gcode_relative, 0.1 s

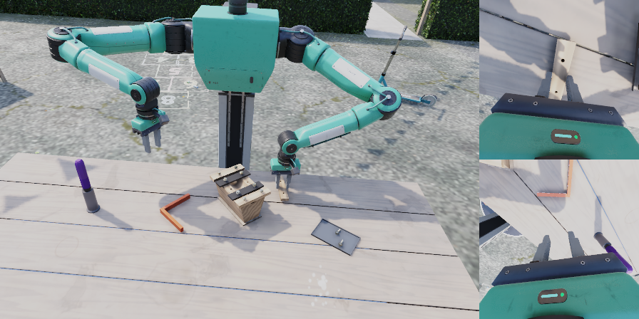R 483 -250 1011, 0 0 -100, 87 -50 0, 37. L 382 229 793, 0 0 -100, 13 -99 0, 29. Base. Camera 1412 95 1659, -81 -4 -59, -7 100 4

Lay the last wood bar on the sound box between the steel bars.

T2 G91 G1 X2.9 Y-2.2 Z15.8 A-0.1 B0.0 C-1.5 S20.1
